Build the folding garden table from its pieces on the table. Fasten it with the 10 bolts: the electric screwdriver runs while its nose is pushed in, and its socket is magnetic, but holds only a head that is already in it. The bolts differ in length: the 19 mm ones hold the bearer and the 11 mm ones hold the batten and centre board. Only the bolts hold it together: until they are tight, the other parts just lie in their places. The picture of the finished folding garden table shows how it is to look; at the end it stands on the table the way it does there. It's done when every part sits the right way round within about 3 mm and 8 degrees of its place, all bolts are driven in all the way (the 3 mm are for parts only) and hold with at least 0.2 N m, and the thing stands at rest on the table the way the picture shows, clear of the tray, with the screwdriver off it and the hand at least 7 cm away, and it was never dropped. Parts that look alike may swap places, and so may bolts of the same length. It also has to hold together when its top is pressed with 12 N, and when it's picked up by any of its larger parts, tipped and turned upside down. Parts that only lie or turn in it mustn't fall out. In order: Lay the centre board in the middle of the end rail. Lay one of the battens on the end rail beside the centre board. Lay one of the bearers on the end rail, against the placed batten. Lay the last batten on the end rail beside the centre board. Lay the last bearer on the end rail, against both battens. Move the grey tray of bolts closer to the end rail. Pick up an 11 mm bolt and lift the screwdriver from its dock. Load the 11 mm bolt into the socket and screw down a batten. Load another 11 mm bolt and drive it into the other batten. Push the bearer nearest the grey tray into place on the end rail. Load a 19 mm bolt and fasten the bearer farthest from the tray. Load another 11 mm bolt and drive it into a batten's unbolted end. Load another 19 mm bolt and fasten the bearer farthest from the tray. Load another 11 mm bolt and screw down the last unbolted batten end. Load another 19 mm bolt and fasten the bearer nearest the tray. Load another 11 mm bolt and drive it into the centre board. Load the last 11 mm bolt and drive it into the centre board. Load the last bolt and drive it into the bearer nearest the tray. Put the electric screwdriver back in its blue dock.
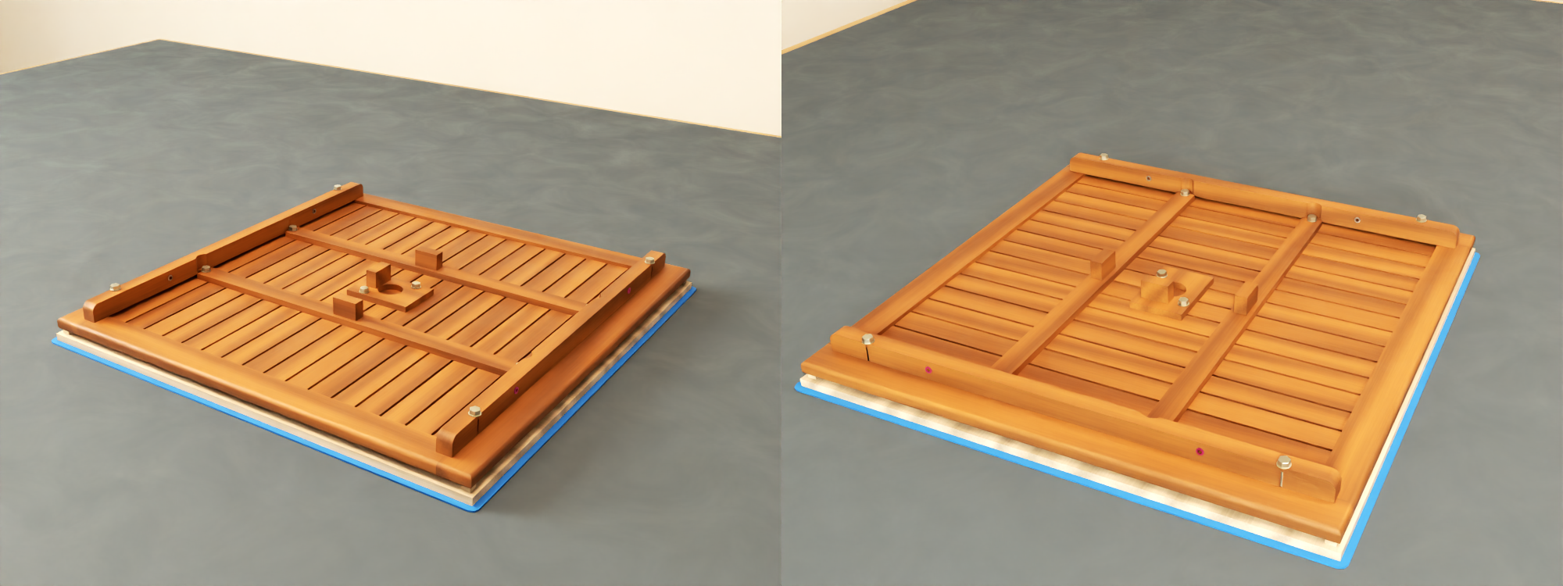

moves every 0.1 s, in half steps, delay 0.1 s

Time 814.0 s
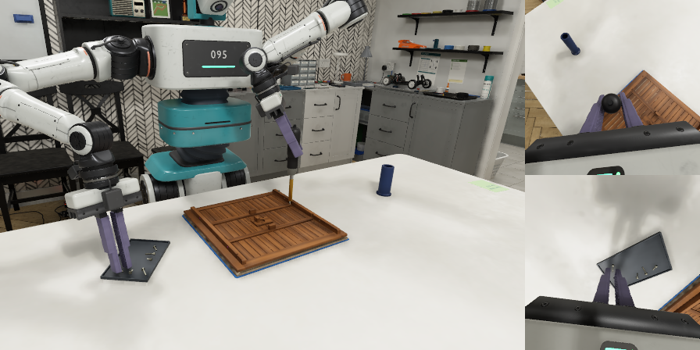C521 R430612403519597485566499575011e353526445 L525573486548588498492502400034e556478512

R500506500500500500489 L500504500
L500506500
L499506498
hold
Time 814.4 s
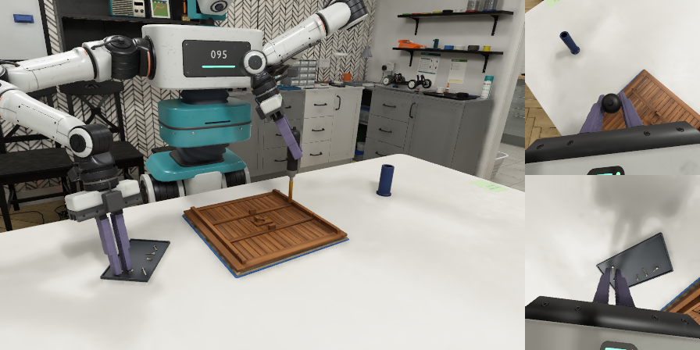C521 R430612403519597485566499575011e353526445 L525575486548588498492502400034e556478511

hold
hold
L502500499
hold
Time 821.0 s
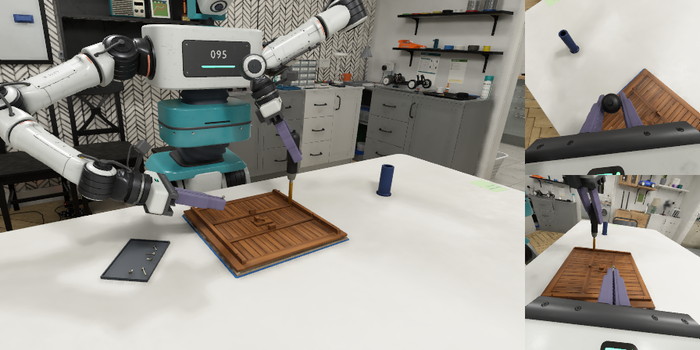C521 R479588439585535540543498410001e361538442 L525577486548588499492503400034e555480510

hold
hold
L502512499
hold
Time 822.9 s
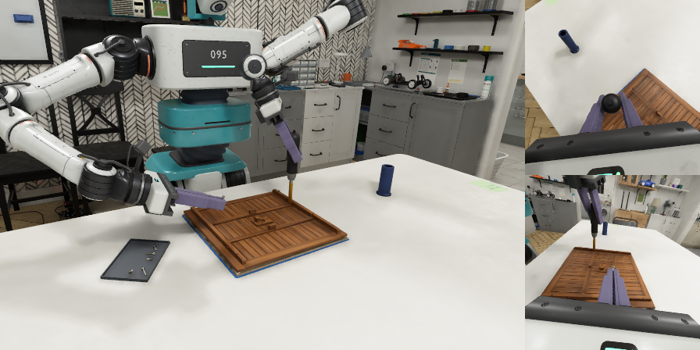C521 R479588439585535540543498410001e361538442 L525577486548588499492503400034e555480510

hold
hold
hold
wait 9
L500510500
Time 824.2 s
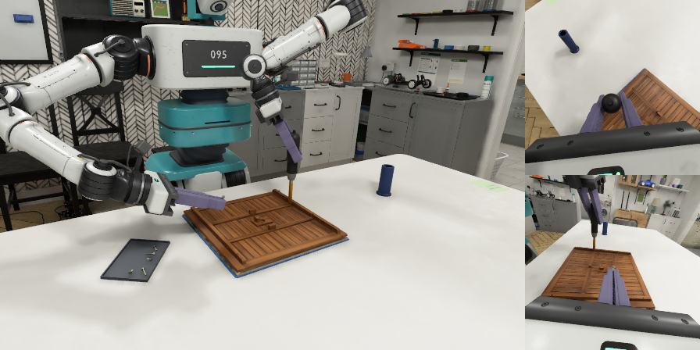C521 R479588439585535540543498410001e361538442 L525577486548588499492503400034e555480510

L500506500
L500496500
L500486500
L497474495499504503500e499480512
L490456485501510502500
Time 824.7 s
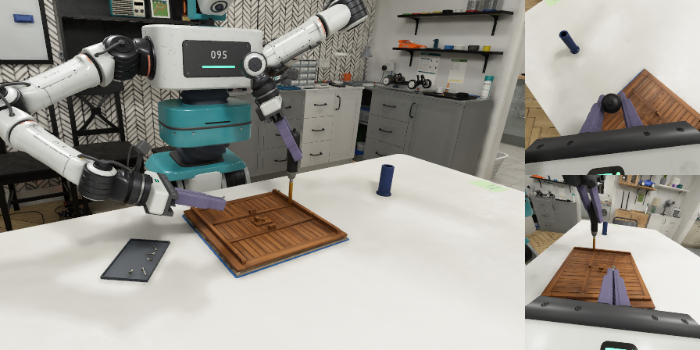C521 R479588439585535540543498410001e361538442 L525575486547588498492503400034e556479511

L479450468501522502500
L468450451502532504500
R505504504500506500500 L460454435501544506500
R513506512501512502500 L453460425501554506500
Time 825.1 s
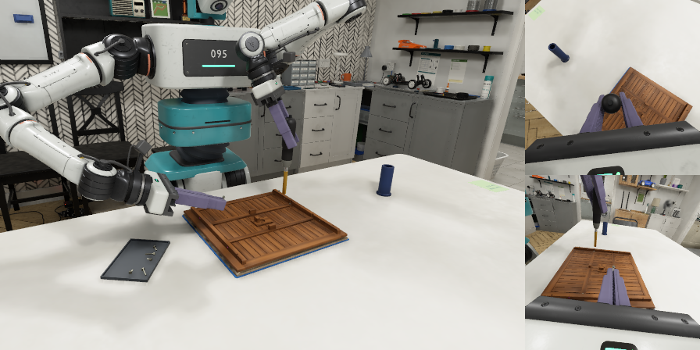C521 R479588439585535540543498410001e361538442 L521565480545589492476503403034e555474513

R523506518499520503500 L448462421500558504500
R532504522499524503500 L446462422499558503500
R536502522499520503500 L444460421496560500500e483496493
R541500519500516500500 L442458422495558498500
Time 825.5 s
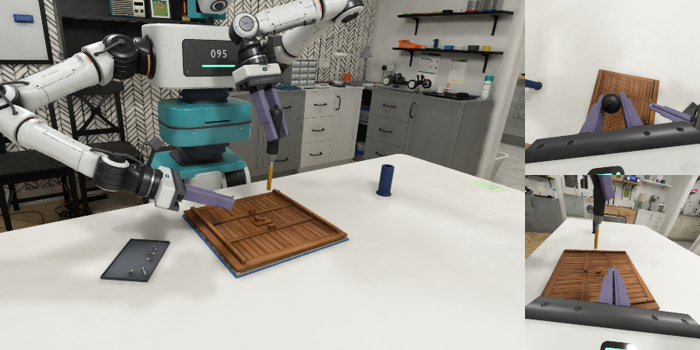C521 R484589443589536528531499405001e359538444 L511557464534591476438503421034e553474512

R539496514500510500500 L447462428494552496500
R532494510 L456468440494546496500
R523496506 L470476459494534496500
R515500503 L482484473496522497500
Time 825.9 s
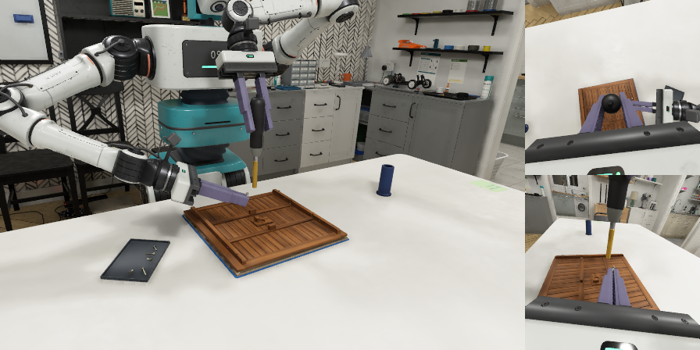C521 R494589446591537521523499403001e363538441 L500548447523589460411502455034e549474509

R508500503 L491492487
hold
hold
hold
hold
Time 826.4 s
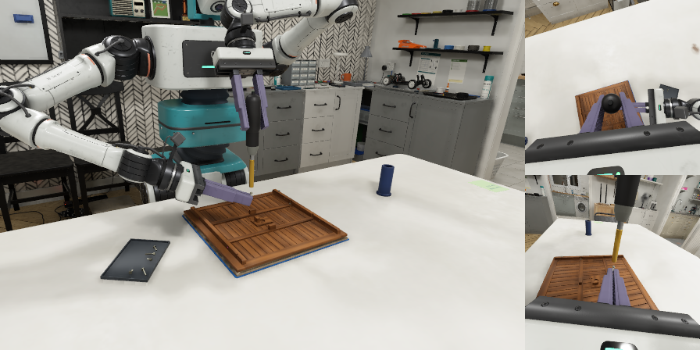C521 R495589447591537521523499403001e364539440 L498547444521588457408503461034e548474509

L500498500
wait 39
R500496500500504500500
R499488503500510500500
R499484503500512500500
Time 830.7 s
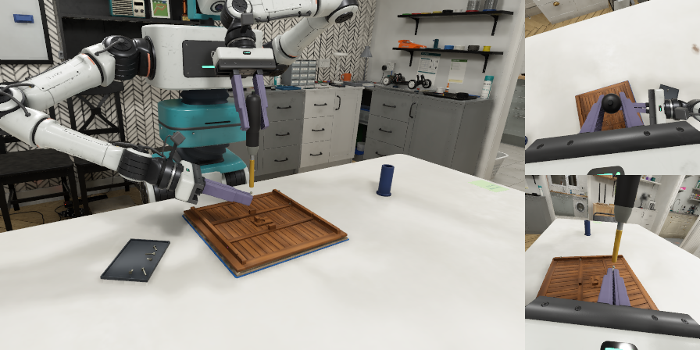C521 R495588447591537519521499402001e364538440 L498547444521588457408503461034e548474509

R501486502
R501490502500502500500
R502494499
R502496499
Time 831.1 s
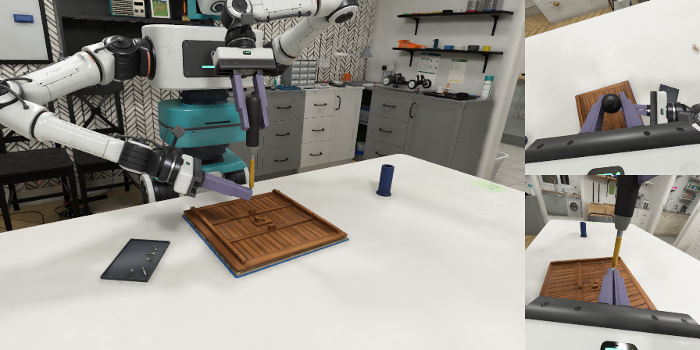C521 R495585447592537515516499401001e363535439 L498547444521588457408503461034e548474509

R501498502
hold
R499498503
R498498501
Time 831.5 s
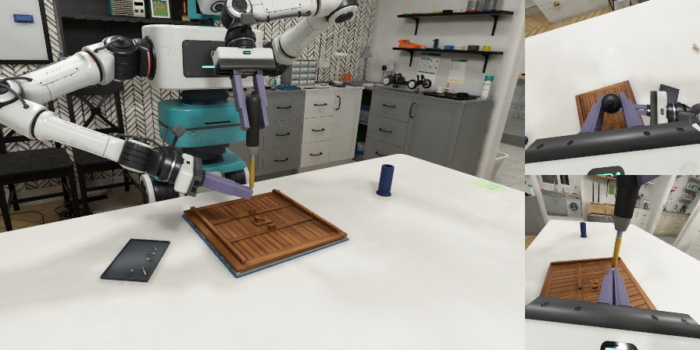C521 R495585447592537515516499401001e363534439 L498547444521588457408503461034e548474509

R499498498
R501498497500494500500
R502498499500486500500 L501500502500502500500
R500500500500480500500
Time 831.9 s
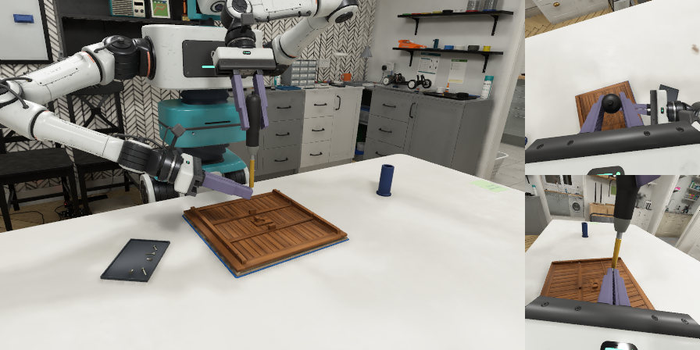C521 R495585447591537518520499402001e363535439 L498547444521588457408503461034e548474509

R500500500500478500500 L500498500
R500500500500484500500
hold
R498500501500498500500
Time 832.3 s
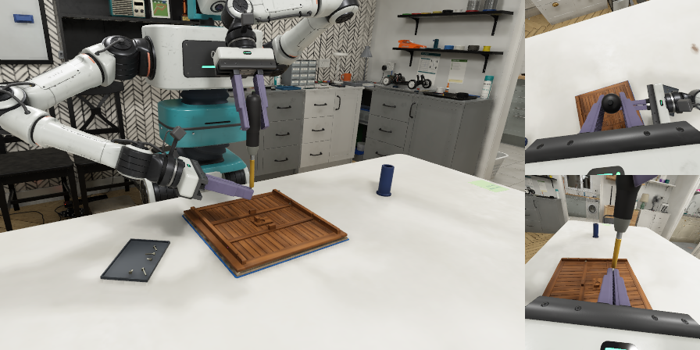C521 R495585447588537530533499406001e366538439 L498547444520588457408502461034e549474509

hold
hold
hold
hold
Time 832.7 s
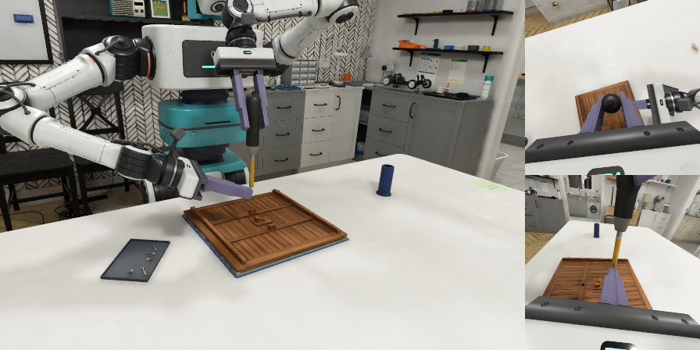C521 R495585447588537531534499406000e366538439 L498547444520588457408502462034e549474509

hold
hold
hold
hold
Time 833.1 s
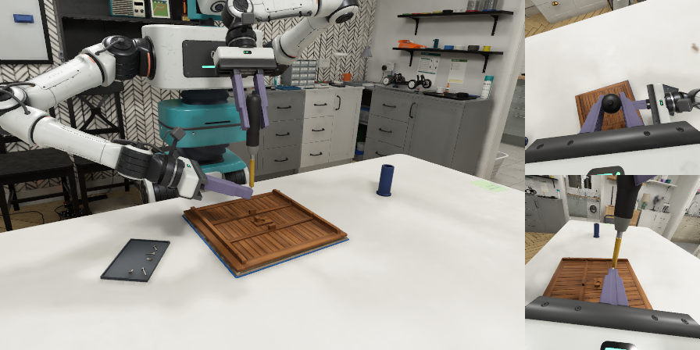C521 R495585447588537531533499406000e366538439 L498547444520588458408502461034e549474509

hold
hold
hold
R501498502
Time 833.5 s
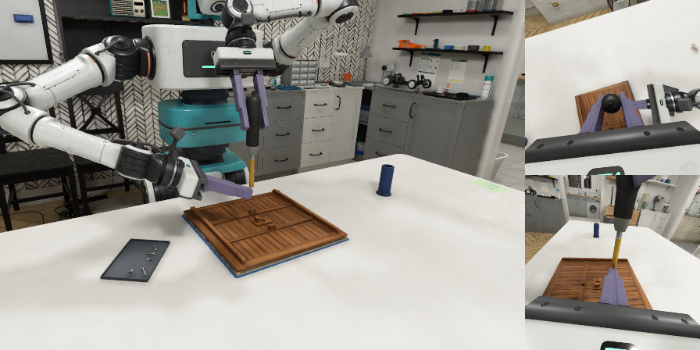C521 R495585447588537531533499406000e366538439 L498547444520588457408502462034e549474509

hold
hold
hold
hold
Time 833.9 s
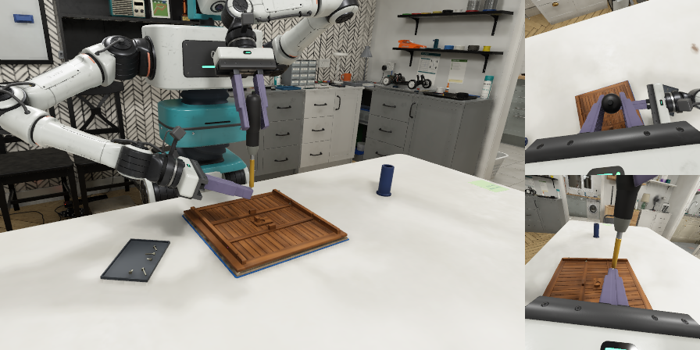C521 R495585447588537531533499406000e366538438 L498547444520588457408502462034e549474509

hold
hold
hold
hold
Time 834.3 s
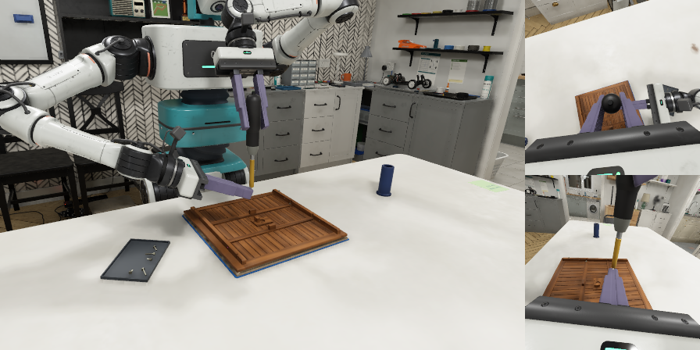C521 R495585447588537531533499406000e366538438 L498547444520588457408502462034e549474509

R500502500
hold
R500508500500502500500
R500514500500506500500
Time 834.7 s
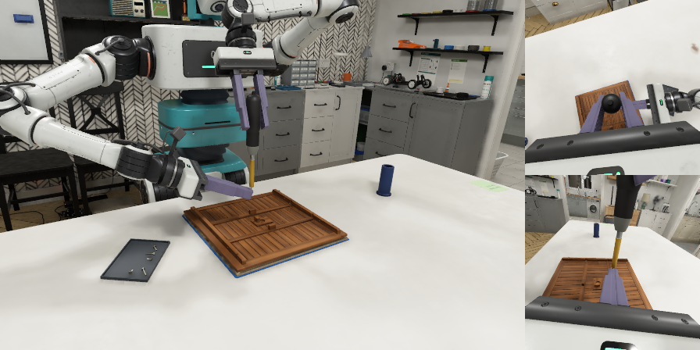C521 R495585447588537531533499406000e366538439 L498547444520588457408502461034e549474509

R500518500500510500500
R500518500500512500500
R500512500500510500500
R500504500500506500500
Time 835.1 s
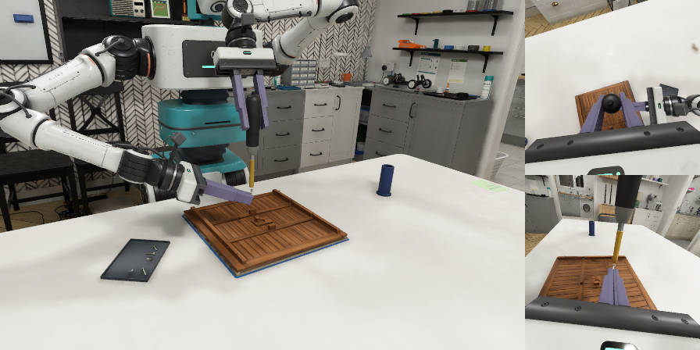C521 R495589447590537524526499404000e365539440 L498547444520588457408502462034e549474509

hold
hold
hold
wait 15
L509500495499500503500
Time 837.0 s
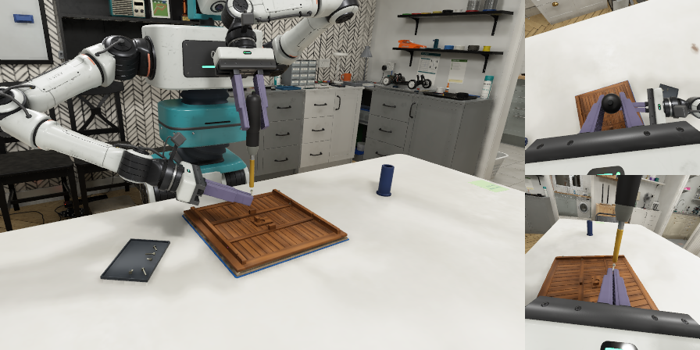C521 R495589447590537523525499403001e365539440 L498547444520588457408502462034e549474509

L519502488496500506500
L536504479495502512500
R500502500 L551506472490504516500
L565510464489504522500
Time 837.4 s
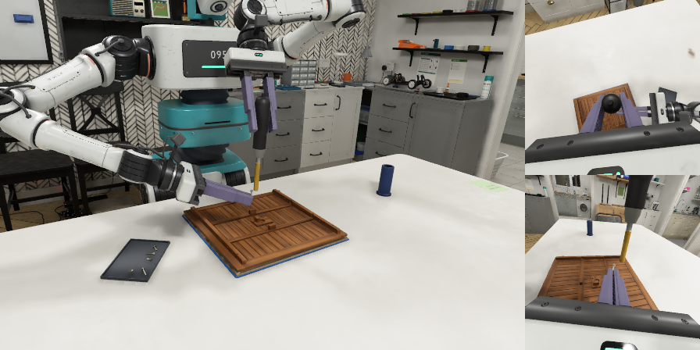C521 R495589447590537523525499403001e365539440 L504548440514588454407495463034e554477511

L574512460488504524500
L580514463485506528500
L580518472484506531500e570564572
L578522489484508535500
